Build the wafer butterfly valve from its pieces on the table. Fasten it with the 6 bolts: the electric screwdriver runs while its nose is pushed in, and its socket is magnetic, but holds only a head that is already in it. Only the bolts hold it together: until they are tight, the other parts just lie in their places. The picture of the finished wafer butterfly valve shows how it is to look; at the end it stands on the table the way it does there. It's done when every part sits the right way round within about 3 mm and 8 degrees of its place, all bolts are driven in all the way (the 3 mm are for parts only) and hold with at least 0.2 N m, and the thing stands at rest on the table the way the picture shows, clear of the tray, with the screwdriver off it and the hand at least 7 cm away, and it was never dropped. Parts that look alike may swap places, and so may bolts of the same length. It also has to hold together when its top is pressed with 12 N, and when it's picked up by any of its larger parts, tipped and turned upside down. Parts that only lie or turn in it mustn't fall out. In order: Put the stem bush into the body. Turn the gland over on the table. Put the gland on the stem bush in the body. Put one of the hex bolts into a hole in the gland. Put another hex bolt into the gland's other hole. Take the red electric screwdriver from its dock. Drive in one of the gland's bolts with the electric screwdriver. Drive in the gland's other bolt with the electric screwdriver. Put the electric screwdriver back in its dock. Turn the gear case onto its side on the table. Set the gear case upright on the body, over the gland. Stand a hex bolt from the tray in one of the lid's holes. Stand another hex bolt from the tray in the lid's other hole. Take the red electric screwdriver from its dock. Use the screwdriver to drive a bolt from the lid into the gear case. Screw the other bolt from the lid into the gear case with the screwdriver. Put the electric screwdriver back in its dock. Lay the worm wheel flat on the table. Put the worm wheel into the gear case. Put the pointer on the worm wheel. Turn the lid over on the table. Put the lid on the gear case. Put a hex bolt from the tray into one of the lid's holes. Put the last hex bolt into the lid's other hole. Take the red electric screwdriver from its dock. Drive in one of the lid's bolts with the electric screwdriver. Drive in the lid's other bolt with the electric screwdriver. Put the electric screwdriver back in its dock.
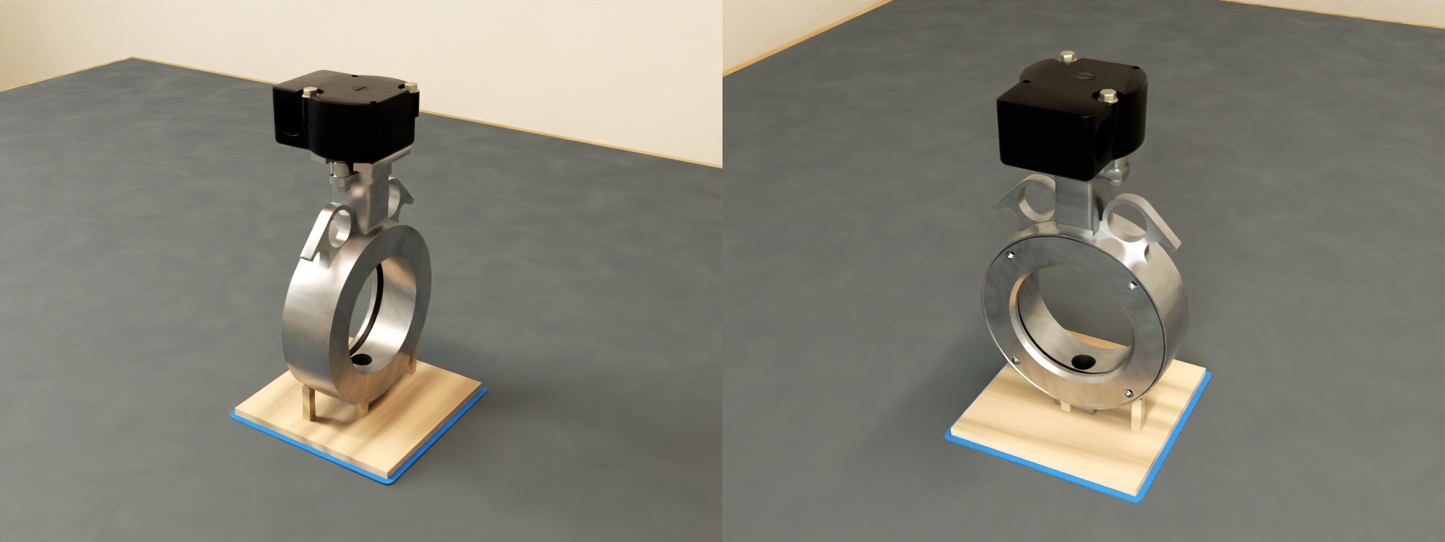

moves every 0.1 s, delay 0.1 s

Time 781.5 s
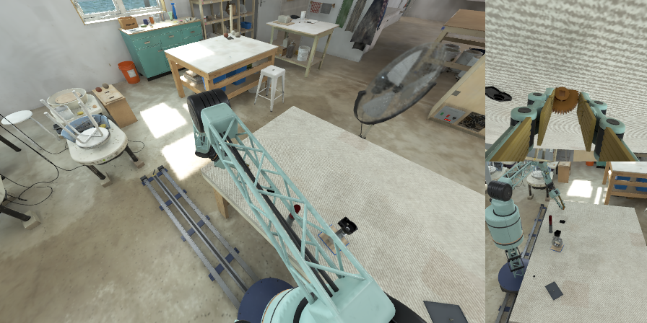C550 R503736435576565510487500599035e470581373 E512550

hold
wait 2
B498496500
B493489500
B486479500
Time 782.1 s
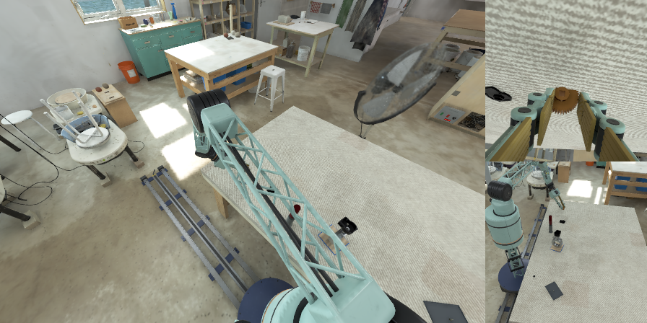C550 R503736435576565510487500599035e470581373 E512550

B479468500
B474460500
B470454500
B467450501
